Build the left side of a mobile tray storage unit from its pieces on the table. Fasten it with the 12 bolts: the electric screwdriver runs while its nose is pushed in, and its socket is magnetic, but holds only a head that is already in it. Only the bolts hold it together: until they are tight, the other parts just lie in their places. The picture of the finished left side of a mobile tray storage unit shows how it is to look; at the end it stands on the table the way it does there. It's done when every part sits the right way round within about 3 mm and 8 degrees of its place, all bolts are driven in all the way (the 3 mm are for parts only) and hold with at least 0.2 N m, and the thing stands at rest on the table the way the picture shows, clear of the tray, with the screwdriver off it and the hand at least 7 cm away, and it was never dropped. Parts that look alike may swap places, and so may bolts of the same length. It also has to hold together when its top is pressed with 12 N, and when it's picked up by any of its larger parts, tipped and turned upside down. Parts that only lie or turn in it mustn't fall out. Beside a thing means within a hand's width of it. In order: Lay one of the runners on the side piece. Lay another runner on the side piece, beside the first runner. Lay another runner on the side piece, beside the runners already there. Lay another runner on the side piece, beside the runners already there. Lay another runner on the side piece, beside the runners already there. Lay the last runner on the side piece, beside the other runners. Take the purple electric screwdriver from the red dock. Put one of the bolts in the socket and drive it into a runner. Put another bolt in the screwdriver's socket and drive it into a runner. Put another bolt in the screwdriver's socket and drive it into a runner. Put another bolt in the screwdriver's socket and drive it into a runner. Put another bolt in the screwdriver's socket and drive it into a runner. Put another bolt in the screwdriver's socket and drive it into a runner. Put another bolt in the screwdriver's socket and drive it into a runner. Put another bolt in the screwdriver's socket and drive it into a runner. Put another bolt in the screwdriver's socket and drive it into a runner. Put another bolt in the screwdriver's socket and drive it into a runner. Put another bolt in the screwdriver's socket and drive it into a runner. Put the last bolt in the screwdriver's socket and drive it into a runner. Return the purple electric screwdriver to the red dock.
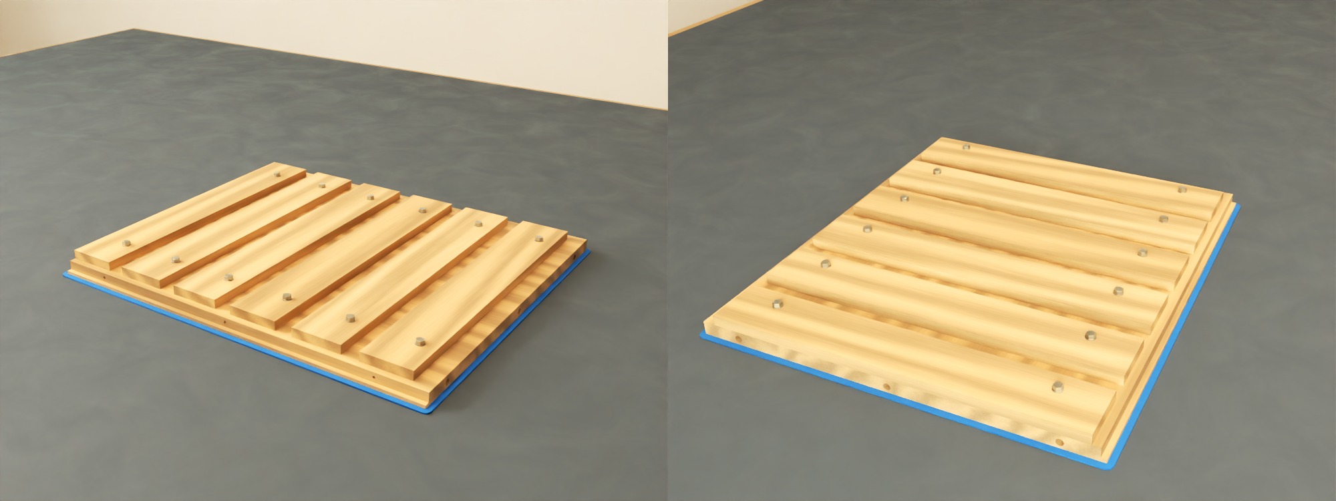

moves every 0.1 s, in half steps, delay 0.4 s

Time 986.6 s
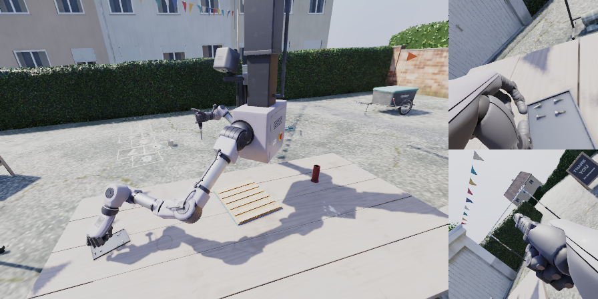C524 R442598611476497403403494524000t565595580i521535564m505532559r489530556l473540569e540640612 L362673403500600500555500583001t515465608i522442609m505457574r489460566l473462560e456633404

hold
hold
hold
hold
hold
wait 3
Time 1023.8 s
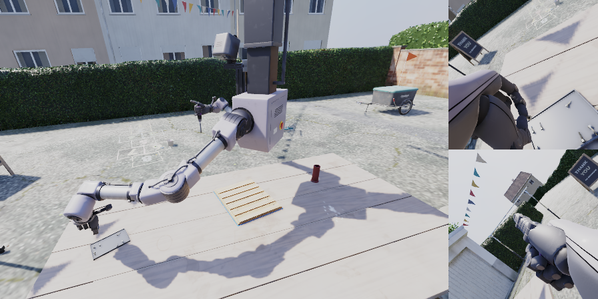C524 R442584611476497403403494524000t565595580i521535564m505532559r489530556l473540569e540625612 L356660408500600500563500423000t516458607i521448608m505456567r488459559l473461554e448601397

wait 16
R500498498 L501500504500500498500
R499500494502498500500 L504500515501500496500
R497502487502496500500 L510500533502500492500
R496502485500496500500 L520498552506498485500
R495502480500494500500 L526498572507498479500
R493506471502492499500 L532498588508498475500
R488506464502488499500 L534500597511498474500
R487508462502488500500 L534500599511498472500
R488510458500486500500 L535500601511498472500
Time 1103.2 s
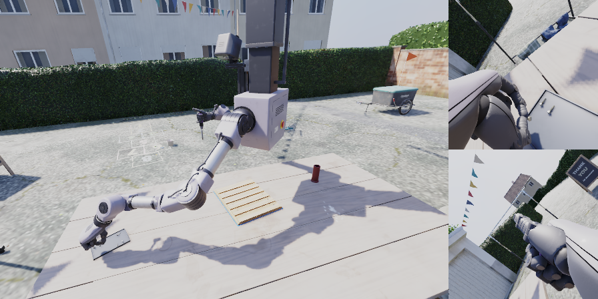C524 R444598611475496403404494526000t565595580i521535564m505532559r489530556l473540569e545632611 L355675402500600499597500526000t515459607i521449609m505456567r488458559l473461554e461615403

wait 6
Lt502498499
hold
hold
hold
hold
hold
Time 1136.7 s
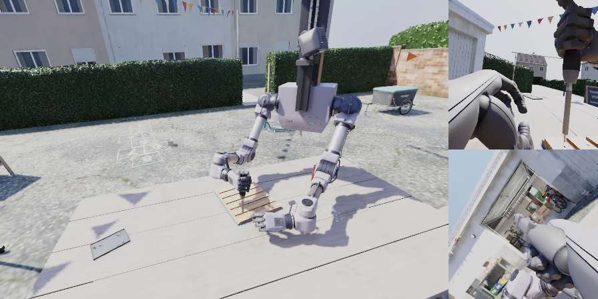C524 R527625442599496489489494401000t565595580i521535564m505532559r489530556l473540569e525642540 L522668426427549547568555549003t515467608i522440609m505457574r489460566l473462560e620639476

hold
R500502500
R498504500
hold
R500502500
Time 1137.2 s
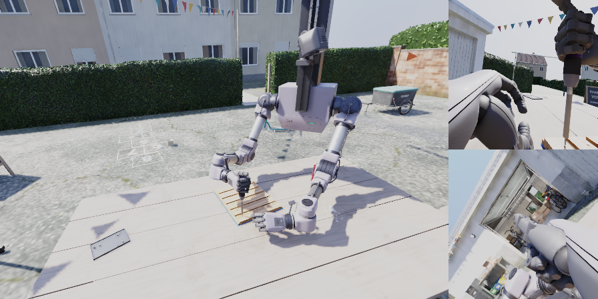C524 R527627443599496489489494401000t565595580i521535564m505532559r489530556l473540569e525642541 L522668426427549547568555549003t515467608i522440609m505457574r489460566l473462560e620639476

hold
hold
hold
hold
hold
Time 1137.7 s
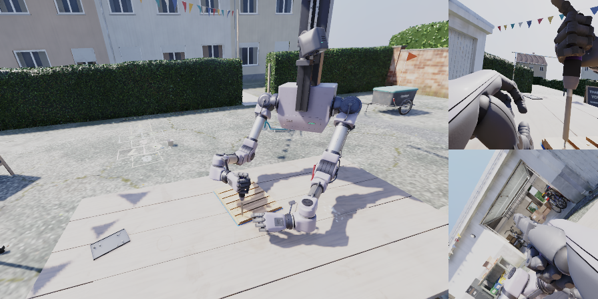C524 R527628443599496489489494401000t565595580i521535564m505532559r489530556l473540569e525642541 L522668426427549547568555549003t515467608i522440609m505457574r489460566l473462560e620639476

R500502498
R500506498
R500508500
R498508500
R498510500
R500510500
R500512500
hold
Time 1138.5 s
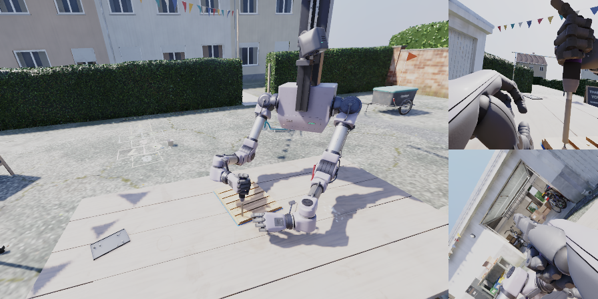C524 R527629443599496489489494401000t565595580i521535564m505532559r489530556l473540569e525642541 L522668426427549547568555549003t515467608i522440609m505457574r489460566l473462560e620639476

hold
hold
R500508502500500500500
hold
R500508502
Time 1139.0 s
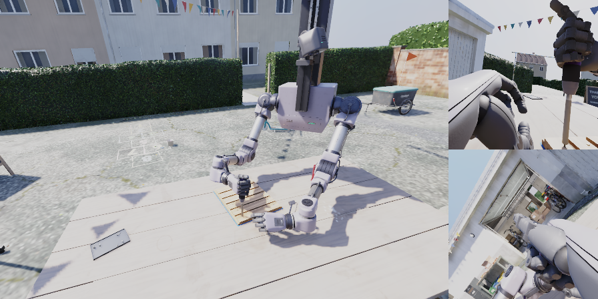C524 R527630443599497489489494401000t565595580i521535564m505532559r489530556l473540569e526642541 L522668426427549547568555549003t515467608i522440609m505457574r489460566l473462560e620639476

hold
R498508501
R498510501
hold
hold
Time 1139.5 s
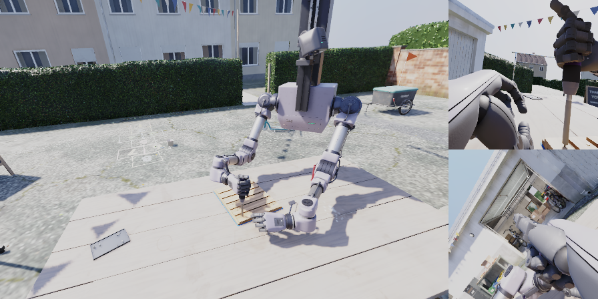C524 R527630443599497489489494401000t565595580i521535564m505532559r489530556l473540569e526642541 L522668425427549547568555549003t515467608i522440609m505457574r489460566l473462560e620639476

hold
hold
hold
R500508502
hold
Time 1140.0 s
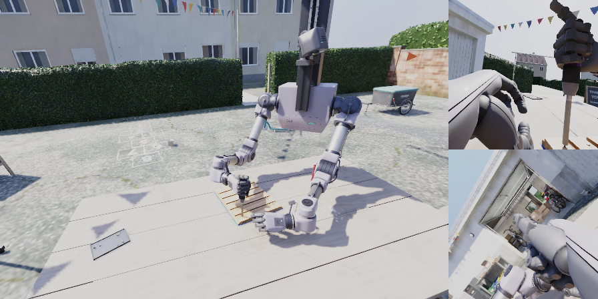C524 R527631443599497489489494401000t565595580i521535564m505532559r489530556l473540569e526642541 L522668425427549547568555549003t515467608i522440609m505457574r489460566l473462560e620639476

hold
R498508501
R498510501
hold
hold
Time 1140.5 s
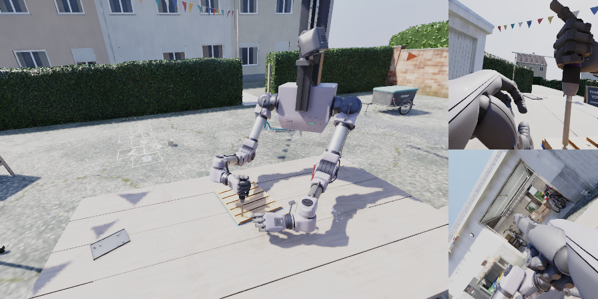C524 R527631443599497489489494401000t565595580i521535564m505532559r489530556l473540569e526642541 L522668425427549547568555549003t515467608i522440609m505457574r489460566l473462560e620639476

Rl500500498
hold
hold
hold
hold
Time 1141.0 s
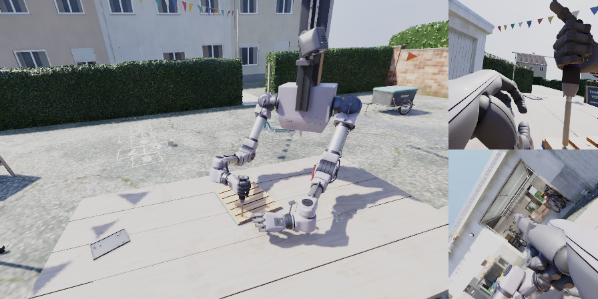C524 R527631442599497489489494401000t565595580i521535564m505532559r489530556l473539569e526642541 L522668425427549547568555549003t515467608i522440609m505457574r489460566l473462560e620639476

hold
hold
R500510502
hold
hold
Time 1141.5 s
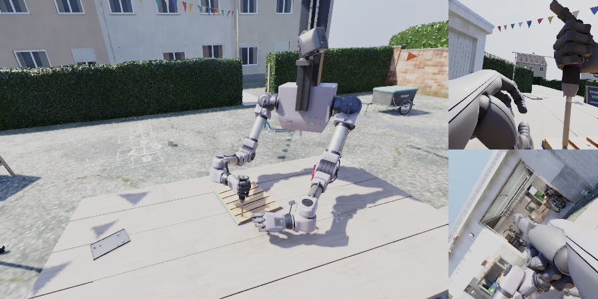C524 R527631443599497489489494401000t565595580i521535564m505532559r489530556l473539569e526642541 L522668425427549547568555549003t515467608i522440609m505457574r489460566l473462560e620639476

hold
hold
hold
hold
hold
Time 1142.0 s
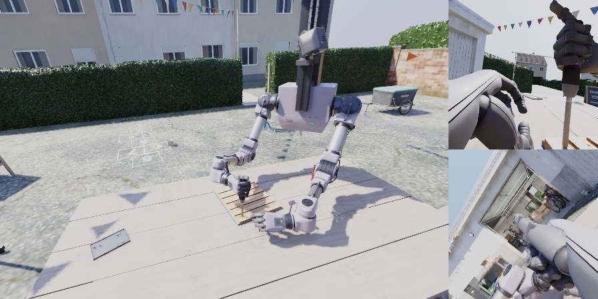C524 R527631443599497489489494401000t565595580i521535564m505532559r489530556l473539569e526642541 L522668425427549547568555549003t515467608i522440609m505457574r489460566l473462560e620639476

hold
hold
R498508501
hold
hold
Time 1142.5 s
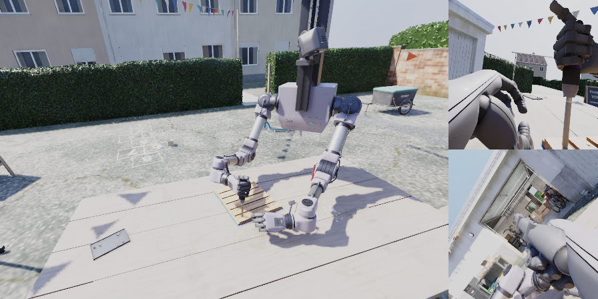C524 R527631443599497489489494401000t565595580i521535564m505532559r489530556l473539569e526642541 L522668425427549547568555549003t515467608i522440609m505457574r489460566l473462560e620639476

hold
R499510504
hold
R498508501
hold
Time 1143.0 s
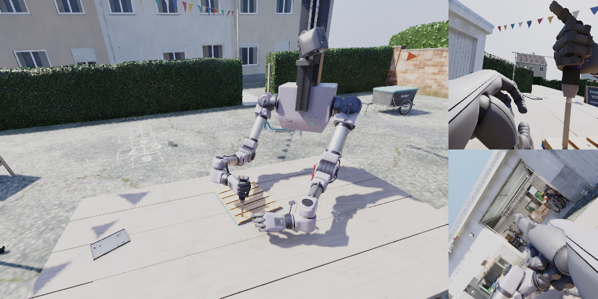C524 R527631442599497489489494401000t565595580i521535564m505532559r489530556l473539569e526642540 L522668425427549547568555549003t515467608i522440609m505457574r489460566l473462560e620639476

R498508501
hold
hold
R500510502
hold
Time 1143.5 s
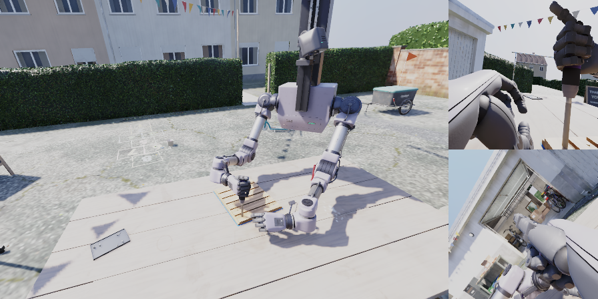C524 R527632443599497489489494401000t565595580i521535564m505532559r489530556l473539569e526642541 L522668425427549547568555549003t515467608i522440609m505457574r489460566l473462560e620639476

R498508501r500501497l500500498
hold
hold
hold
hold
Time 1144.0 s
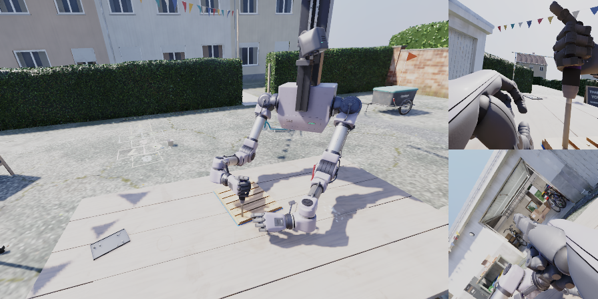C524 R527632443599497490489494401000t565595580i521535564m505531559r489529555l473539569e526642540 L522668425427549547568555549003t515467608i522440609m505457574r489460566l473462560e620639476

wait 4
R498504501
R498498501
R498496501
R500492502
R500486502
R500478500
R498472500
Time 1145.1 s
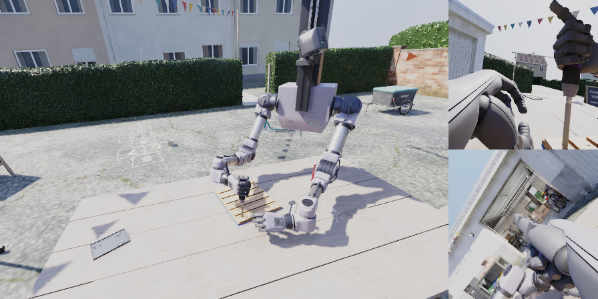C524 R527631443599497489489494401000t565595580i521535564m505531559r489529555l473539568e526642541 L522668426427549547568555549003t515467608i522440609m505457574r489460566l473462560e620639476

R500472500
R500476500
R500484500
R500492500
hold
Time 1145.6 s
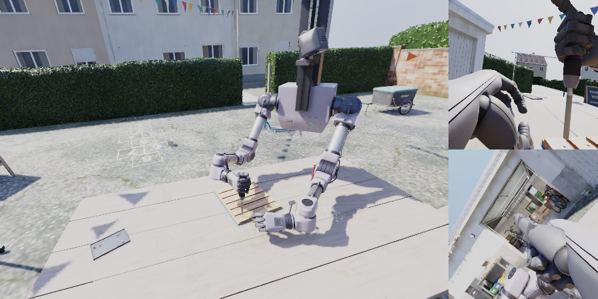C524 R527626443599496489489494401000t565595580i521534564m505531559r489529555l473539568e525642541 L522668426427549547568555549003t515467608i522440609m505457574r489460566l473462560e620639476

hold
hold
hold
hold
hold
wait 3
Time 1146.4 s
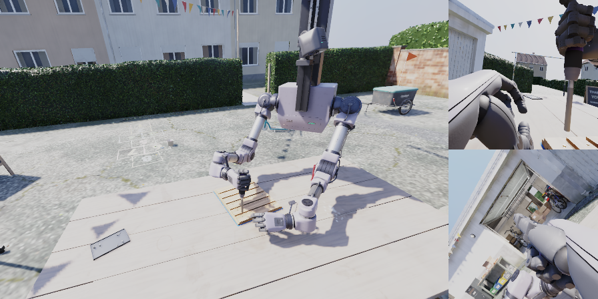C524 R527624443599496489489494401000t565595580i521534564m505531559r489529555l473539568e525642541 L522668426427549547568555549003t515467608i522440609m505457574r489460566l473462560e620639476

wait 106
R498498500 L504500499
R494492501 L514498495503500497500t501497499i500502499m500500499r500500499l500500499
R491488502 L527498490504500491500t501494498i500505498m500500497r500500497l500500497
R489484502500502502500 L547498485508498485500t501493497i500506497
R489482502 L567496479513498481500m500500497r500500497l500500497
R485476504500504500500 L585494473517496473500t499503502i500497502m500500502r500500502l500500502
R478468505500504500500 L594492467518494469500
R476464506 L597492466518492469500
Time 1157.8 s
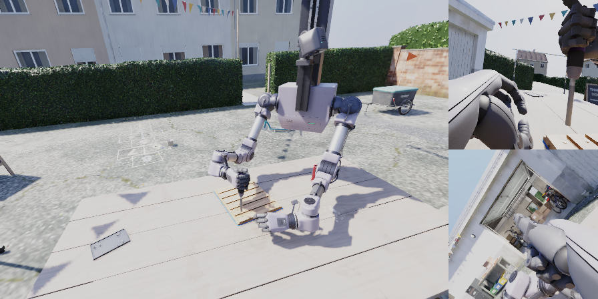C524 R525621443599496489488494401000t565595580i521534564m505531559r489529555l473539568e523641541 L530668423430553548571548551000t516461606i522445607m505457572r489460564l473462557e623641477

R476462506500504502500 L595494466518492469500
R473456508 L597494464518490467500t500501500
R471454509500504500500 L599492465518488467500
R469450511500506500500 L599492465518484467500
R469452509500506500500 L597492464518482467500
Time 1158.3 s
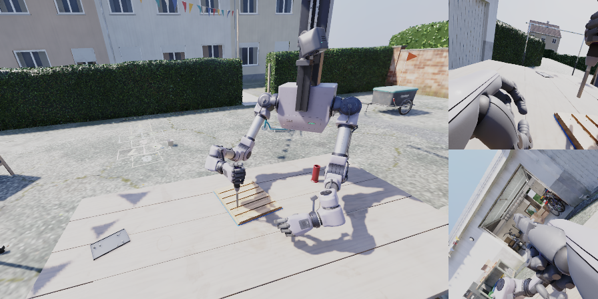C524 R519613445599497485485494401000t565595580i521534564m505531559r489529555l473539568e518639543 L554666415442562553577518562000t515465609i522442609m505457574r489460566l473462559e637645476

R469454509500504500500 L597494466516482467500
R467454510500504502500 L599496465516480467500
R467452510500506500500 L601496465516478467500
R469454511500506500500 L601496467514476466500
R473458510 L601494465512474466500
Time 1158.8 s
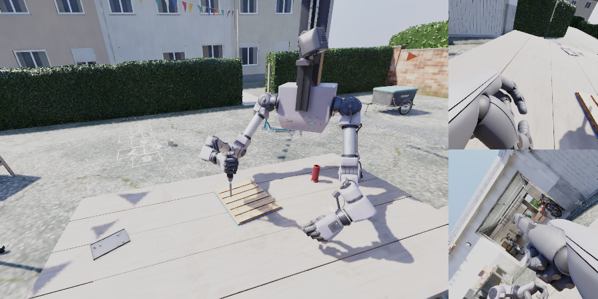C524 R512602447598496481481494402000t565595580i521534564m505531559r489529555l473539568e510635546 L578665406452568555568489572001t515465608i522442609m505457574r489460566l473462559e652644470

R476462506500502502500 L599494466512472468500
R476462504500504500500 L601494467511470470500
R478466505500504500500 L602494469510468469500
R485474504 L604494472508466469500
R487482501500502502500 L604494472506466468500
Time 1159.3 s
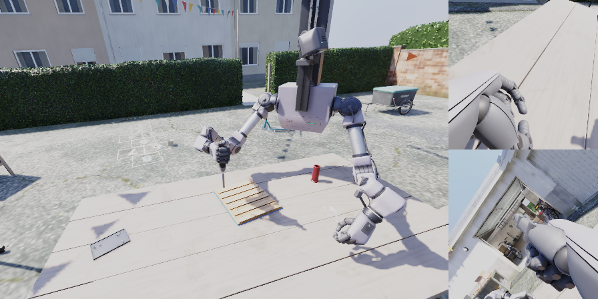C524 R504589450597497477477494403000t565595580i521534564m505531559r489529555l473539568e503629548 L607664396461575554539461583001t515465608i522442609m505457574r489460566l473462559e666640464

R492486500 L600494469503466470500
R491488502 L601494467501464469500
R496492501 L596494470501462469500
L597494472499462471500
L597494472495462472500
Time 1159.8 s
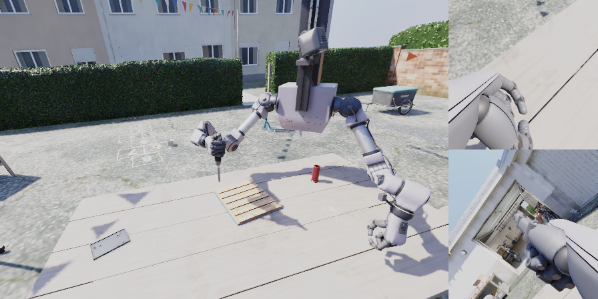C524 R500584450597497475475494403000t565595580i521534564m505531559r489529555l473539568e499626548 L634662387467582546500451587001t515465608i522442609m505457574r489460566l473462559e680634460

L601494473493462471500
L604494472491460471500
L600492471490460473500
L600492469486458472500
L598492470484460473500
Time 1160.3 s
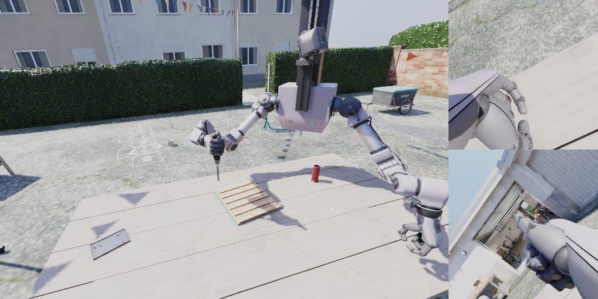C524 R500583451597496475475494403000t565595580i521534564m505531559r489529555l473539568e499625548 L660661379475591533458459581001t515465608i522442609m505457574r489460566l473462559e689629459

L600494471482460473500
L595496474481462475500
L586496476481466477500
L568496482484474482500
L548500487487480486500
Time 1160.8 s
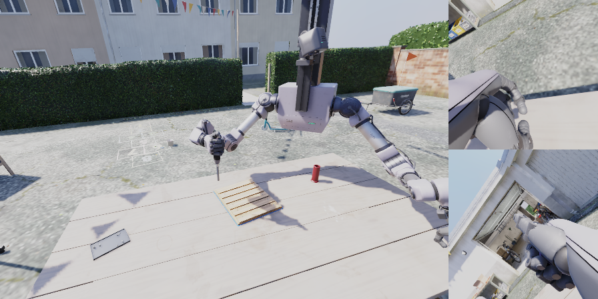C524 R500583451597496475475494403000t565595580i521534564m505531559r489529555l473539568e499625548 L684659371487598515427480566001t515465608i522442609m505457574r489460566l473462559e694625458

L529502493490488491500
L511502497495494495500
L502500499
hold
hold
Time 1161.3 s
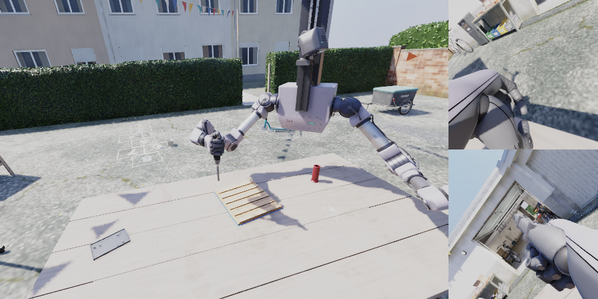C524 R500583450597496475475494403000t565595580i521534564m505531559r489529555l473539568e499625548 L702659366499600500413500549001t515465608i522442609m505457574r489460566l473462559e696624458

hold
B501500498
B504500489
B510500474
B517499457
B523499443
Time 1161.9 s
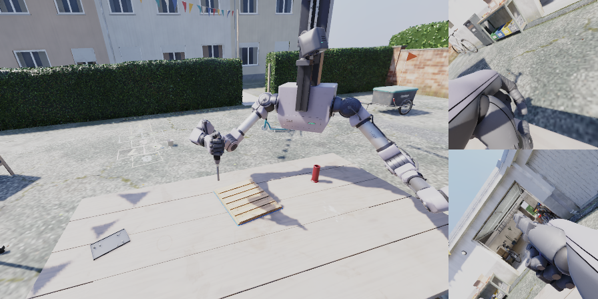C524 R500584451597496475475494403000t565595580i521534564m505531559r489529555l473539568e499625548 L701659365500600500412500548001t515465608i522442609m505457574r489460566l473462559e695624458

B527499434
B529498429
B529498428
B528498430
B524499439
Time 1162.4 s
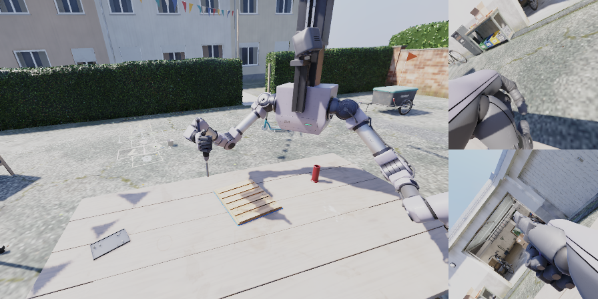C524 R477583465590497457457494410000t565595580i521534564m505531558r489529555l473539568e495625559 L660659344500600500423500564001t515465608i522442609m505457574r489460566l473462559e674624438

B519499452
B513499467
B506500484
B504501490
B507503481
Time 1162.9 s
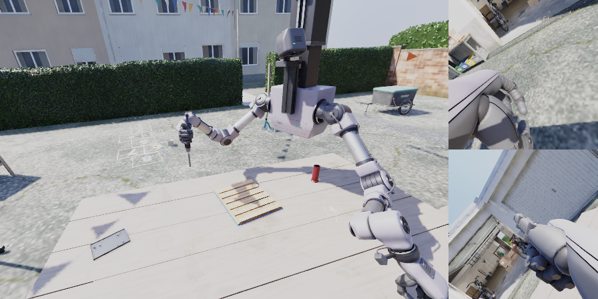C524 R456583485580497440440494420000t565595580i521534564m505531558r489529555l473539568e493625576 L610659329500600500437500578001t515465608i522442609m505457574r489460566l473462559e639624417

B513505464
B519508448
B523509438
B526510430
B527510427
